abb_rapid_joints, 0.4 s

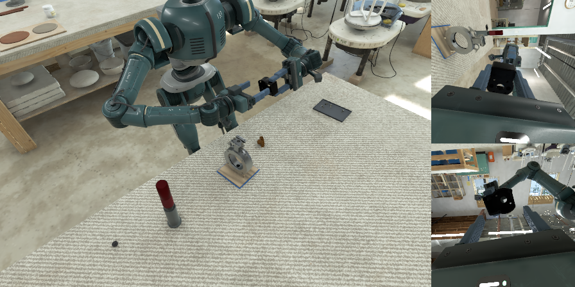R joints 64 53 -72 106 -17 40 -99, 439 -41 286, 0 100 0, -99 0 -17, 84. L joints 45 36 -40 99 -57 56 16, 467 23 277, -1 -99 -10, -26 -10 96, 49. Torso joints 357. Base. Camera 973 -618 836, -56 40 -73, 63 78 -5
T_ROB_R: MoveAbsJ [63.7,53.4,-72.2,106.0,-16.9,39.9,-98.8], vmax, fine, tool0;
T_ROB_R: g_MoveTo 84.0;
T_ROB_L: MoveAbsJ [44.7,36.0,-39.7,99.4,-57.5,55.8,15.8], vmax, fine, tool0;
T_ROB_L: g_MoveTo 48.7;
Set_torso [356.7];
Set_base [0.0,0.0,0.0];

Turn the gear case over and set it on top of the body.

T_ROB_L: MoveAbsJ [42.2,34.4,-38.5,100.8,-54.5,52.5,18.1], vmax, fine, tool0;
T_ROB_L: g_MoveTo 42.5;
Set_base [0.0,-0.1,0.0];
